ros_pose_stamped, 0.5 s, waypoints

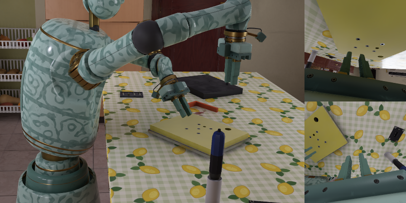R 567 -381 291, 0 0 -100, 31 -95 0, 20. L 490 -138 94, 40 -59 -71, 83 56 0, 20. Base. Camera 145 -1588 617, 14 94 -31, 99 -13 4
right_pose: {position: {x: 0.5666, y: -0.3812, z: 0.2912}, orientation: {x: 0.988, y: 0.156, z: 0.001, w: 0.000}}
right_gripper: {position: 0.0200}
left_pose: {position: {x: 0.4896, y: -0.1377, z: 0.0942}, orientation: {x: 0.432, y: 0.817, z: -0.181, w: 0.338}}
left_gripper: {position: 0.0199}
base: {forward: 0.0000, left: 0.0000, turn_left: 0.000}

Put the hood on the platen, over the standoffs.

right_pose: {position: {x: 0.5665, y: -0.3810, z: 0.2913}, orientation: {x: 0.988, y: 0.156, z: 0.001, w: 0.000}}
left_pose: {position: {x: 0.4902, y: -0.1378, z: 0.1108}, orientation: {x: 0.432, y: 0.817, z: -0.180, w: 0.337}}
base: {forward: -0.0002, left: 0.0000, turn_left: 0.000}
